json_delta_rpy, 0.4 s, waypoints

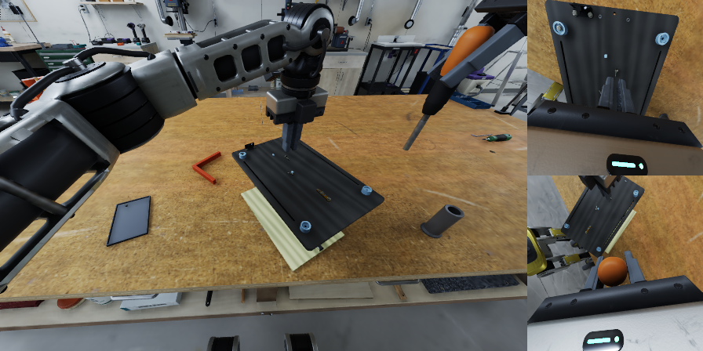R 425 -299 380, 12 48 -87, 97 -25 0, 34. L 478 -77 222, 4 2 -100, 36 -93 0, 8. Base. Head -2 42. Camera 124 -3 446, 74 -3 -67, -3 -100 0

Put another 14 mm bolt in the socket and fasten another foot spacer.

{"right": {"position": {"x": -0.3, "y": 0.2, "z": 0.8}, "grip": 0.22}, "left": {"position": {"x": 0.0, "y": -1.4, "z": -36.2}, "rotation": {"roll": -0.8, "pitch": 2.5, "yaw": 3.8}}, "head": {"pan": -0.1, "tilt": 0.0}}
